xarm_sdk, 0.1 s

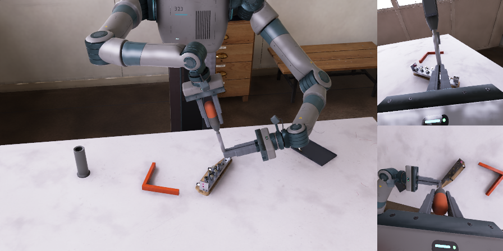R 631 64 218, -4 28 -96, 2 -96 -28, 35. L 630 113 75, 2 -96 -28, -100 -2 0, 4. Base. Camera 1829 -33 1032, -82 1 -57, 1 100 -1
right.set_servo_cartesian([631.4, 63.7, 218.1, -163.9, 1.7, 2.0])
right.set_gripper_position(230)
left.set_servo_cartesian([630.1, 112.7, 75.1, 179.6, -74.0, -88.2])
left.set_gripper_position(25)
base.move(0.0, 0.0, 0.0)

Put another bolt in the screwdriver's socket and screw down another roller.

right.set_servo_cartesian([631.3, 63.5, 218.9, -164.1, 1.7, 2.0])
right.set_gripper_position(168)
left.set_servo_cartesian([630.0, 112.9, 75.3, 179.7, -74.1, -88.3])
left.set_gripper_position(2)
base.move(-0.1, 0.0, 0.0)
